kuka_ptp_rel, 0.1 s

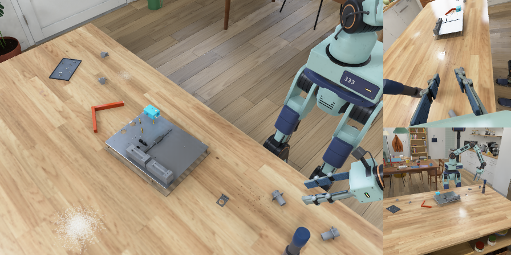R joints -55 53 -13 97 -44 55 -33, 489 193 923, 37 -62 -69, -90 -43 -10, 47. Torso joints 431. Base. Camera 1072 309 1765, -45 -47 -75, -72 69 0

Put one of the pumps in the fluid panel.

PTP_REL {A1 -2.00, A2 0.79, A3 0.55, A4 0.50, A5 -1.83, A6 -1.07, A7 0.32}
GRIP(46.9)
